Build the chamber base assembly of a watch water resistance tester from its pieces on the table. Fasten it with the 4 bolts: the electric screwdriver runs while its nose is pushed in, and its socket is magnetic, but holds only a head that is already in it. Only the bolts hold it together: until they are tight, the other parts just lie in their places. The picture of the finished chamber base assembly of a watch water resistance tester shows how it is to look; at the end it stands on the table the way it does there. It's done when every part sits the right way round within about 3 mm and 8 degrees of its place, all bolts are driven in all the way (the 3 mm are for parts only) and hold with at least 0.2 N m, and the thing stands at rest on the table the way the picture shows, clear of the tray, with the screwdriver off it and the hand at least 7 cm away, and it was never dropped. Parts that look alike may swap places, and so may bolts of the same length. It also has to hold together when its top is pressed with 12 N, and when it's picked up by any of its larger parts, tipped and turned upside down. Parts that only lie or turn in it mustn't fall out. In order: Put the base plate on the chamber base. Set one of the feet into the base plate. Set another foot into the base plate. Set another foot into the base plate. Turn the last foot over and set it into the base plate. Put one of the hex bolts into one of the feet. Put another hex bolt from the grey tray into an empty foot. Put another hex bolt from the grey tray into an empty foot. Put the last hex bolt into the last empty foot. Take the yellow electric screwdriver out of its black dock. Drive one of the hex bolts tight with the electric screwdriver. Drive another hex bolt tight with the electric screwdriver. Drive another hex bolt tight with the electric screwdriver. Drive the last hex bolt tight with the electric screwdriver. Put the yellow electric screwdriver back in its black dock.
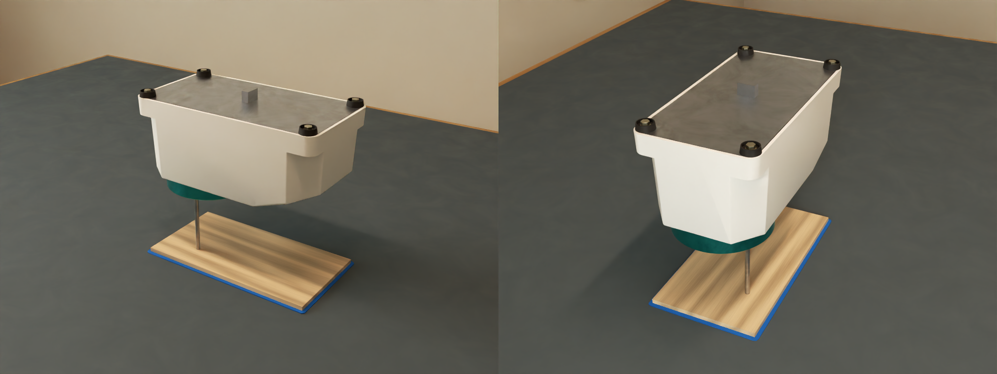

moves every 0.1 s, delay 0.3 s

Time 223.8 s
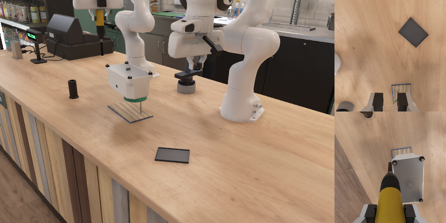C524 R434536561500600500588500548032e468470676 L527562479500600501415500447017e598474568

hold
hold
hold
hold
hold
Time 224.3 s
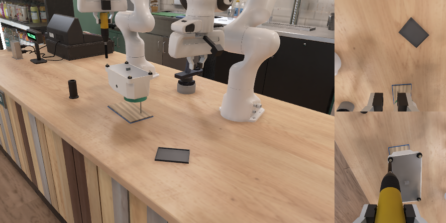C524 R437539560501600500588500548032e468470675 L527562479500600501415500447017e598474568

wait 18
R500504500
R500510500
R500513500
R500512500
R500509500
R500505500
R500502500
